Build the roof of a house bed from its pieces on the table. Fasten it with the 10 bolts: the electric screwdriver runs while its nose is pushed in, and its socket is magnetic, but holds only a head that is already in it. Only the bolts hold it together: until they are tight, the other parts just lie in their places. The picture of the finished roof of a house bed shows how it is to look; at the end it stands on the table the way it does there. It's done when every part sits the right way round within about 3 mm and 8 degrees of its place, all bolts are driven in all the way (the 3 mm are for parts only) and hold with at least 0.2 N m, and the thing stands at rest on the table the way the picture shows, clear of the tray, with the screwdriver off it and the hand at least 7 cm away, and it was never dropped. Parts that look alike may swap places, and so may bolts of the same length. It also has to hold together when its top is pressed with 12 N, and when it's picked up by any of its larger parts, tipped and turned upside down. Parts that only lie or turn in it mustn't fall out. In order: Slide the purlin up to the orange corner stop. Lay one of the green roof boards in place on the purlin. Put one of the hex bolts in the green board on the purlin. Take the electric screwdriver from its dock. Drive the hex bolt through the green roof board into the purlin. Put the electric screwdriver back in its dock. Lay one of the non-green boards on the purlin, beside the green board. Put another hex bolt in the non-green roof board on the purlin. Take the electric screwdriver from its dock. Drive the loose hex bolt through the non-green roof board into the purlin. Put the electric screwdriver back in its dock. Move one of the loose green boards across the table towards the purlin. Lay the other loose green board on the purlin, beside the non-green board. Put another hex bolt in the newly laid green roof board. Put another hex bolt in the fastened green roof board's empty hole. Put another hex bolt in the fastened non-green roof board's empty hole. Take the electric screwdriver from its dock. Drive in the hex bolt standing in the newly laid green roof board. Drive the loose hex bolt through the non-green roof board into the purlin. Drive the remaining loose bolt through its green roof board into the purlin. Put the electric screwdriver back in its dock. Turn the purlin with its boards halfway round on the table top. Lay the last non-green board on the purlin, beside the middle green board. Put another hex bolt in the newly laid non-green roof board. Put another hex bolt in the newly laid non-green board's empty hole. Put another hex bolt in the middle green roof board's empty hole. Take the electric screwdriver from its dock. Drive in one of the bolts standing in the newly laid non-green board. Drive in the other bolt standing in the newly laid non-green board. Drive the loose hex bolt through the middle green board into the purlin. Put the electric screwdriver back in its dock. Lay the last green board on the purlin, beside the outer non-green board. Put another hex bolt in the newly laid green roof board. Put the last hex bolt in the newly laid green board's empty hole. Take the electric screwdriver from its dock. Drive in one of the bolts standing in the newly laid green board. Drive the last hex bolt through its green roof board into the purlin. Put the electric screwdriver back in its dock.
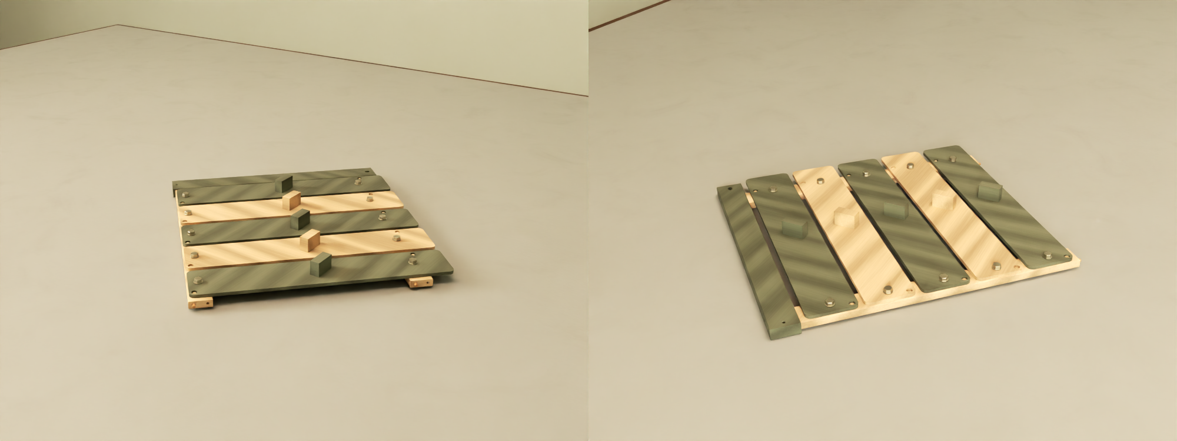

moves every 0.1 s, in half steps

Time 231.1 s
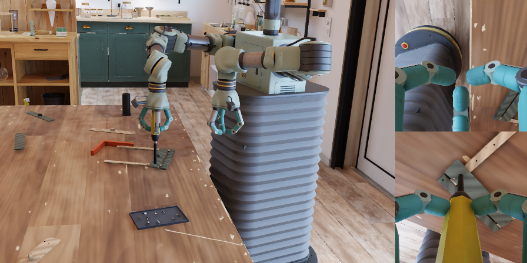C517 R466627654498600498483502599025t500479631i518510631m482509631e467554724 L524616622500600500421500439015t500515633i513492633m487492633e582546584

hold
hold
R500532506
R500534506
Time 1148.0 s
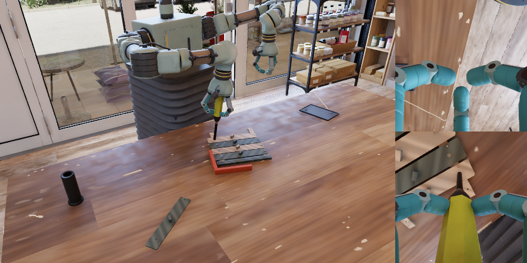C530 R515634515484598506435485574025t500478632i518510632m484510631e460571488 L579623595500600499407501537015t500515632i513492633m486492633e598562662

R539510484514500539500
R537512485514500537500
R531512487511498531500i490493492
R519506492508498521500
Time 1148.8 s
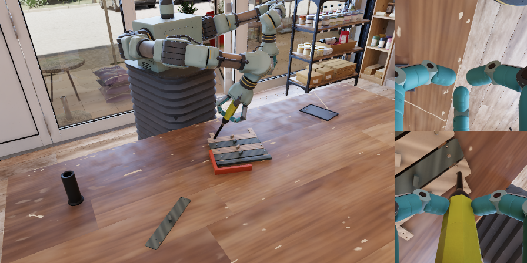C530 R524634512456588516443459571025t500478632i518510632m484510631e480568499 L579623595500600499407501537015t500515632i513492633m486492633e598562662

R487478507495500486500
R481470508492498477500
R487466507491492471500
R506470503493484471500
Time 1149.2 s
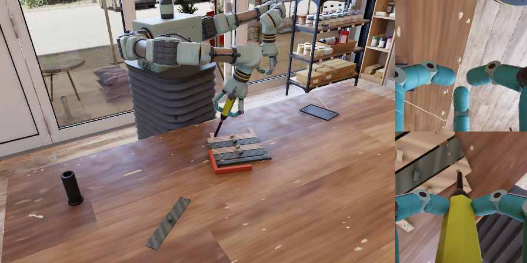C530 R522630513467594511437470572025t500478632i518510632m484510631e472565494 L579623595500600499407500537015t500515632i513492633m486492633e598562662

R530478497497476472500
R549486491500470476500
R559488486500466478500
R561488486498464478500
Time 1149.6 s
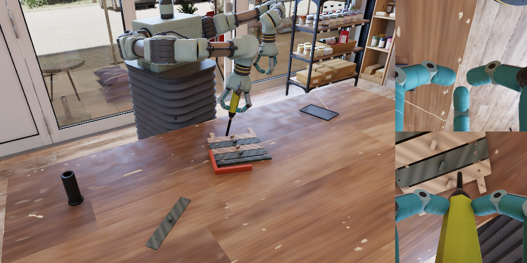C530 R530628511482598505421482559025t500478632i518510632m484510631e472564495 L579623595500600499407500537015t500515632i513492633m486492633e598562662

R561488484496464478500
R559486484496466480500i490492492
R553488487496468482500
R543494490495474484500
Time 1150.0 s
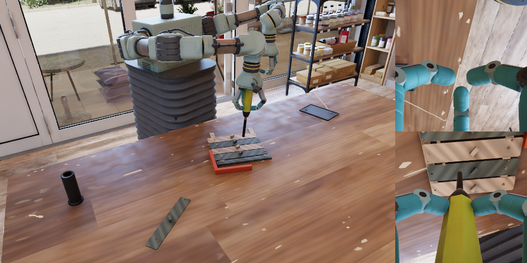C530 R542626508493600501408494540025t500478632i518510632m484511631e477563498 L579623595500600499407501537015t500515632i513492633m486492633e598562662

R529500493495482488500
R514506497
R502506498500496496500
R496506500
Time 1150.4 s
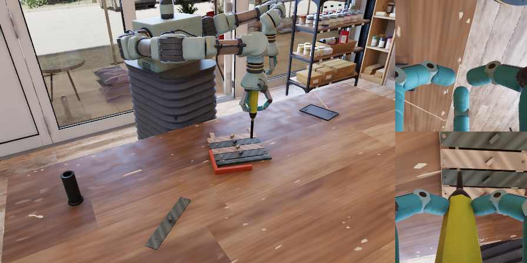C530 R547628507498600498405499532025t500478632i518510632m484511631e478564498 L579623595500600499407501537015t500515632i513492633m486492633e598562662

hold
R496498500
hold
hold
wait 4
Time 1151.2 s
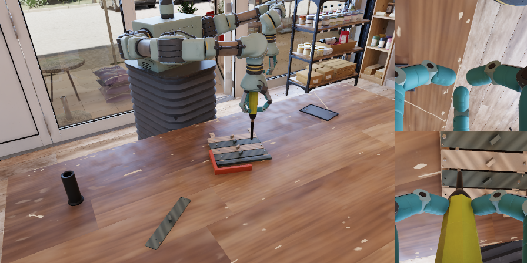C530 R547628507499600498405500532025t500478632i518510632m484510631e478565498 L579623595500600499407501537015t500515632i513492633m486492633e598562662

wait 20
Rm509493492
hold
hold
hold
hold
hold
hold
hold
hold
hold
hold
hold
hold
hold
hold
hold
hold
hold
hold
R498500500
R498504498
R498508498
R498508498502500500500
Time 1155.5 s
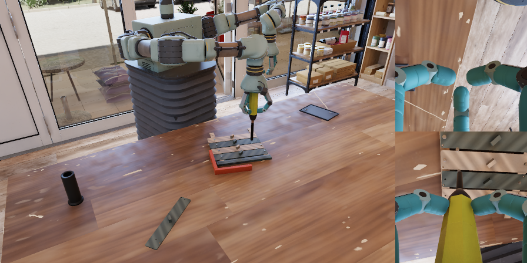C530 R547630507499600498405500532025t500478632i518510632m484510631e478566498 L579623595500600499407501537015t500515632i513492633m486492633e598562662

R498508498
R498508498
R498508500
R496508500
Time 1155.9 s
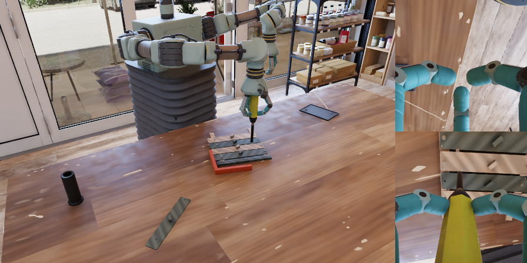C530 R547632506499600499405499532025t500478632i518510632m484510631e478568498 L579623595500600499407501537015t500515632i513492633m486492633e598562662

R496508500
R496510500
hold
hold
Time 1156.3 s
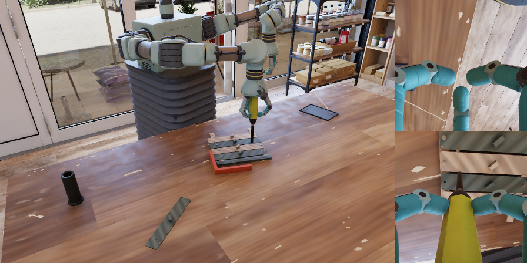C530 R547633506499600499405500532025t500478632i518509632m485511631e478568498 L579623595500600499407501537015t500515632i513492633m486492633e598562662

hold
hold
R496506500
R496508500
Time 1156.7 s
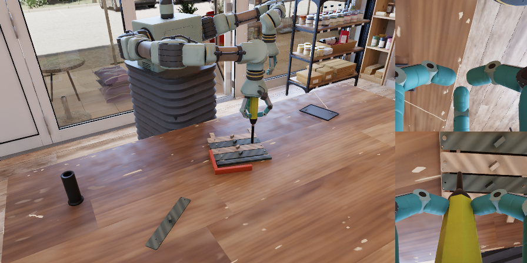C530 R547633506499600499405500531025t500478632i518509632m485511631e478568498 L579623595500600499407501537015t500515632i513492633m486492633e598562662

Rm508492493
hold
hold
R496506500
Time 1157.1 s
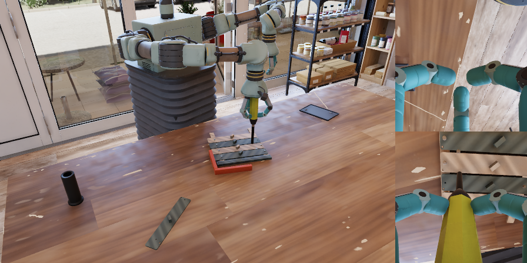C530 R547634506499600499405500531025t500478632i518509632m485510631e478569498 L579623595500600499407501537015t500515632i513492633m486492633e598562662

hold
R496506500500502500500
R496506502
R494506503
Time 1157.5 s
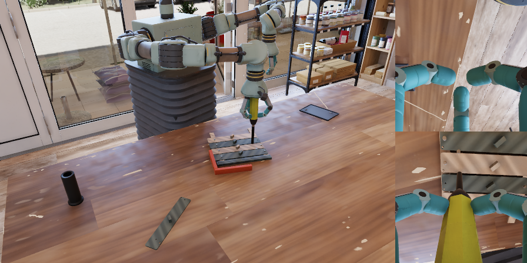C530 R548634506500600499405500532025t500478632i518509632m485510631e478569498 L579623595500600499407501537015t500515632i513492633m486492633e598562662

hold
R494506499
R494508499
Ri490493492
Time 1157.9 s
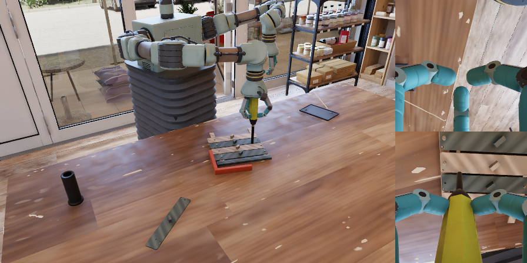C530 R547634506500600499405500532025t500478632i518509632m485510631e478569497 L579623595500600499407501537015t500515632i513492633m486492633e598562662

R496506500
hold
hold
hold
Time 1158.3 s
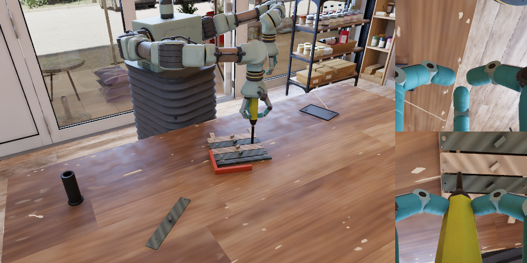C530 R547634506500600499405500532025t500478632i518509632m485510631e478569497 L579623595500600499407501537015t500515632i513492633m486492633e598562662

hold
Re509476509
hold
R496502500
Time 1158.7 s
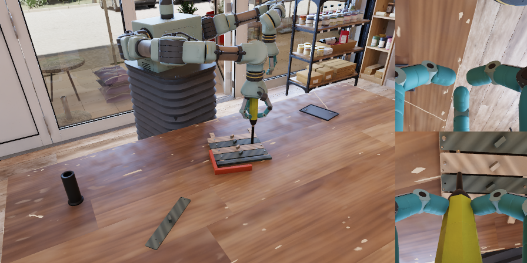C530 R547634506500600499405500532025t500478632i518509632m485510631e478565498 L579623595500600499407501537015t500515632i513492633m486492633e598562662

R496498500
R496490500
R496486500
R496480500
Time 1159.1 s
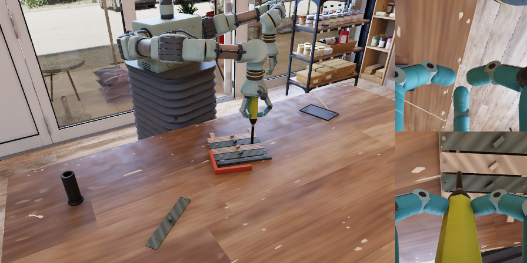C530 R547633506499600499405499532025t500478632i518509632m484510631e478564498 L579623595500600499407500537015t500515632i513492633m486492633e598562662

R498474502
R498474504
R499480506
R501484514
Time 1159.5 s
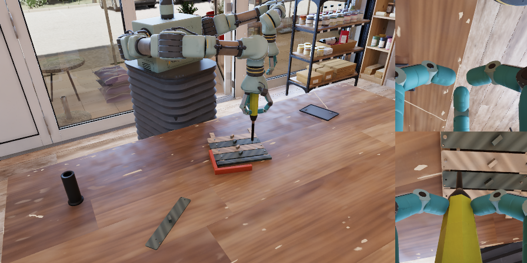C530 R547630507499600499405500532025t500478632i518509632m484510631e478562499 L579623595500600499407501537015t500515632i513492633m486492633e598562662

R505488530m508492493
R510490547
R514492563
R514494565
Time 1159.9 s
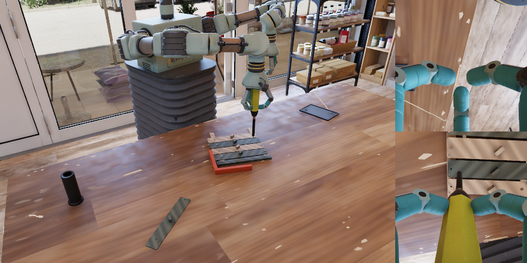C530 R550628514499600499405500532025t500478632i518509632m484510631e481561501 L579623595500600499407501537015t500515632i513492633m486492633e598562662

R512496559
R508496541
R502496524500498500500
R499496508
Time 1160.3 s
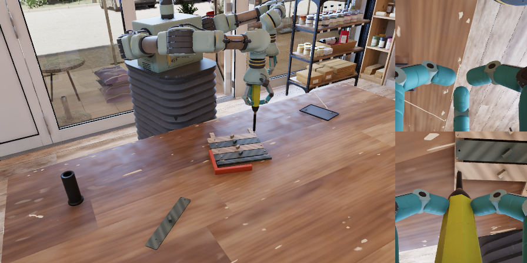C530 R552628523499600499405500532025t500478632i518509632m484510631e485561504 L579623595500600499407501537015t500515632i513492633m486492633e598562662

R498496502
hold
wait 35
R496496500
R496500500
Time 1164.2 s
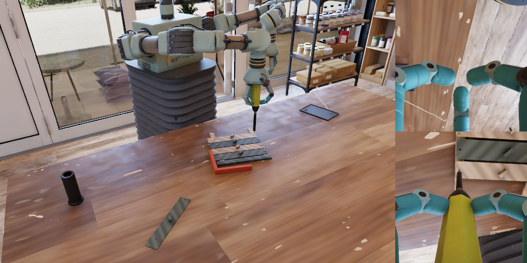C530 R552628523499600499405499531025t500478632i518509632m484510631e485561505 L579623595500600499407501537015t500515632i513492633m486492633e598562662

R498504500
R498508498m508491493
R498508498
R496506500
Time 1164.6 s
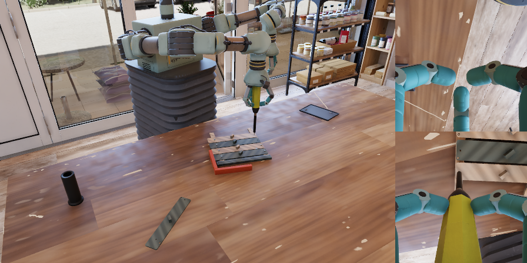C530 R552630523499600499405499531025t500477632i518509632m484510631e486562504 L579623595500600499407501537015t500515632i513492633m486492633e598562662

R496504500
hold
R498500500
R498500500
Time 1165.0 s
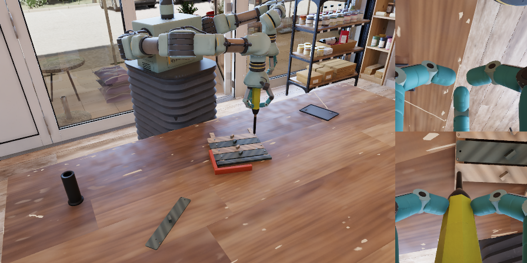C530 R552631523499600499405499531025t500477632i518509632m484510631e486563504 L579623595500600499407501537015t500515632i513492633m486492633e598562662

R498500502
R496500504
hold
R494500503i491493493
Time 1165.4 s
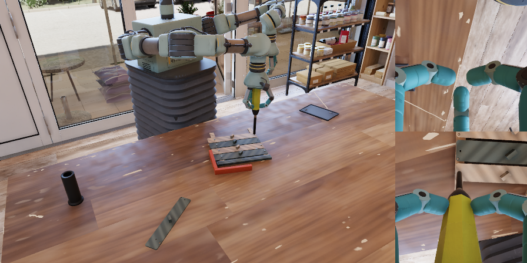C530 R552632523499600499405499531025t500477632i518509632m484510631e486563504 L579623595500600499407501537015t500515632i513492633m486492633e598562662

R494500501
R494500499
R496500496
R500498496m508492493
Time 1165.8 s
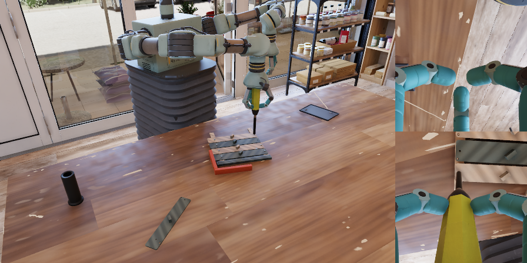C530 R552632523499600499405500531025t500477632i518509632m484510631e486563504 L579623595500600499407501537015t500515632i513492633m486492633e598562662

hold
R502500500
R500498504
R498498504
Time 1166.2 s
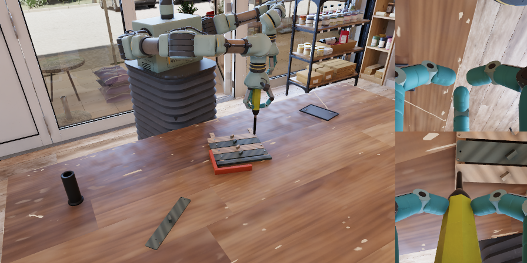C530 R553632523499600499405499532025t500477632i518509632m484510631e486563505 L579623595500600499407501537015t500515632i513492633m486492633e598562662

R494498505
R492498503
R492498501
R494498497
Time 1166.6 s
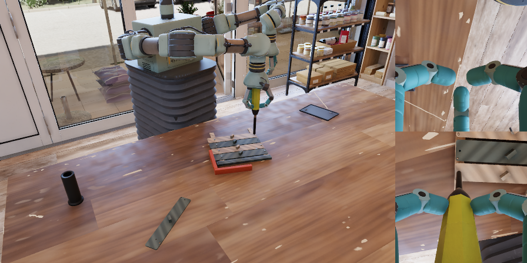C530 R552632523499600498405500531025t500477632i518509632m484510631e486563504 L579623595500600499407500537015t500515632i513492633m486492633e598562662

R496498496
R498498498
R500498500i491493493
hold
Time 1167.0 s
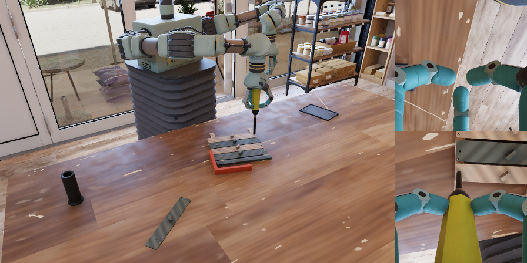C530 R552632523499600499405500531025t500477632i518509632m484510631e486563504 L579623595500600499407501537015t500515632i513492633m486492633e598562662

hold
hold
hold
hold
Re505480510
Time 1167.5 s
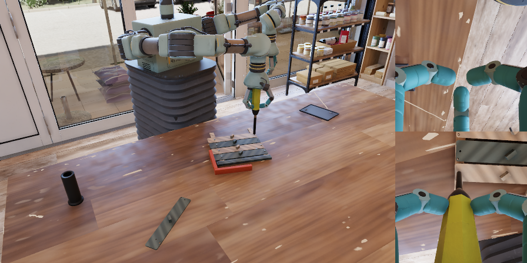C530 R552632523499600499405499532025t500477632i518509632m484510631e486563504 L579623595500600499407501537015t500515632i513492633m486492633e598562662

hold
hold
hold
hold
hold
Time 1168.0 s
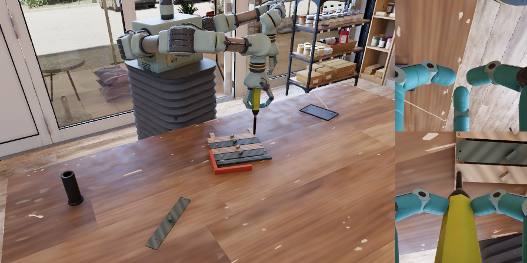C530 R552632523499600499405499531025t500477632i518509632m484510631e486560505 L579623595500600499407501537015t500515632i513492633m486492633e598563662

hold
hold
hold
hold
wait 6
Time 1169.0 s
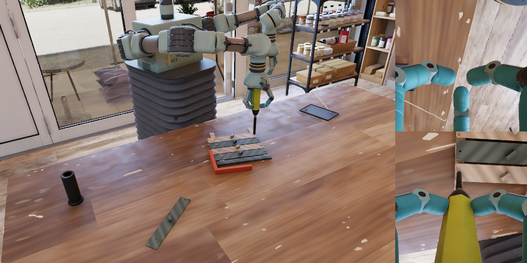C530 R552632523499600499405499531025t500477632i518509632m484510631e486560505 L579623595500600499407501537015t500515632i513492633m486492633e598563662

hold
hold
hold
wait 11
R496500500t500513491i488490490m512490489
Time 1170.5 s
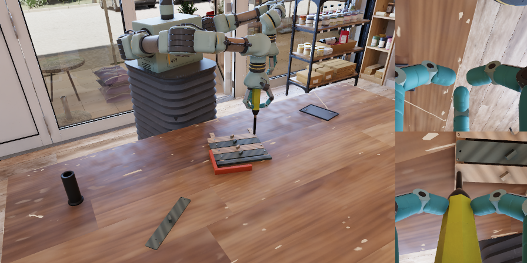C530 R552632523499600499405499531025t500477632i518509632m484510631e486560505 L579623595500600499407501537015t500515632i513492633m486492633e598563662

R496506500t500514491i487490489
R496510500i486490489m513489489
R496516500
R498518500
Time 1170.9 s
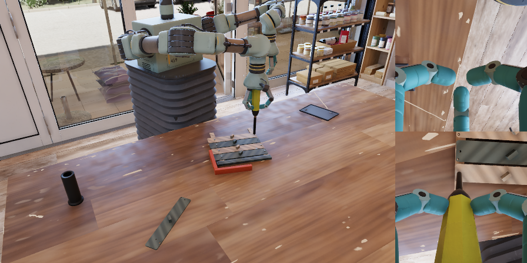C530 R552633523499600499405500532025t500477632i518509631m484510631e486561505 L579623595500600499407501537015t500515632i513492633m486492633e598563662

R498520500
R498524500
R498530498i483492488m514491489
R496532498
